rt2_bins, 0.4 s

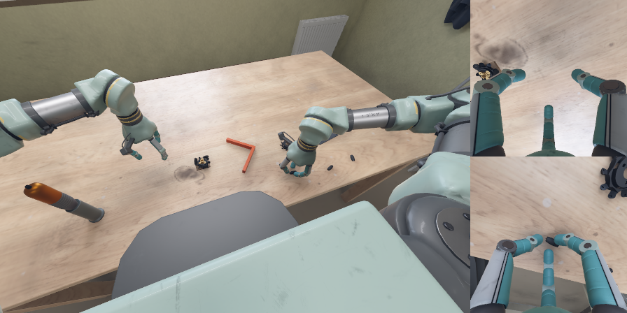R 325 -336 789, 0 0 -100, -15 -99 0, 22, tips 0 -19 147, 16 10 147, -16 9 146. L 528 133 858, -1 0 -100, -16 99 0, 83, tips 0 50 147, 43 -25 146, -43 -25 146. Base. Camera 94 -25 1334, 54 -19 -82, -33 -94 0

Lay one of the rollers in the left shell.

0 128 128 126 128 128 128 215 128 128 128 128 128 128 128 128 128 128 128 128 128 128 128 105 128 128 128 128 128 128 128 128 128 128 128 128
